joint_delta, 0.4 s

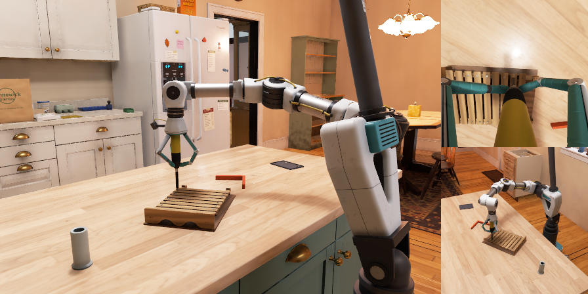R joints 121 5 -107 49 -70 89 -52, 726 48 109, 2 -1 -100, 4 -100 1, 19, tips 0 -17 166, 15 7 166, -13 7 166. Torso joints 169. Base. Camera -217 821 446, 67 -72 -20, -73 -68 -1

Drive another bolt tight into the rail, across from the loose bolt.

R498501500505499497503485t500522485i474483477m519489486
